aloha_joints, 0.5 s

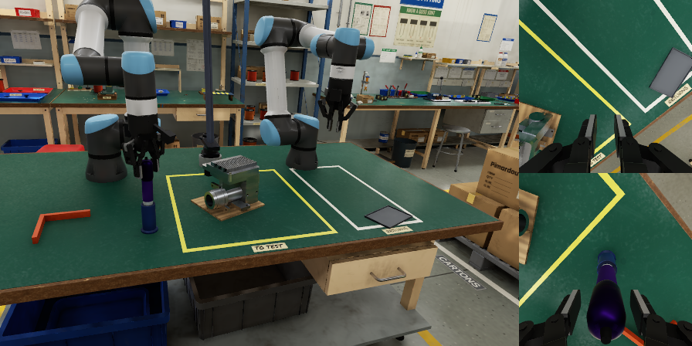R joints 0 -2 115 114 89 -45, 510 -277 194, 1 2 -100, 71 -71 -1, 56. L joints -7 -17 113 96 90 -51, 440 331 290, 0 0 -100, 70 71 0, 20. Camera 1445 -292 544, -88 32 -36, 32 95 7
[-0.119, -0.295, 1.968, 1.674, 1.571, -0.899, 0.24, 0.008, -0.028, 2.006, 1.991, 1.548, -0.778, 0.65]

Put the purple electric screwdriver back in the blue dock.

[-0.119, -0.295, 1.967, 1.674, 1.571, -0.898, 0.61, 0.009, -0.089, 1.805, 1.726, 1.548, -0.777, 0.65]
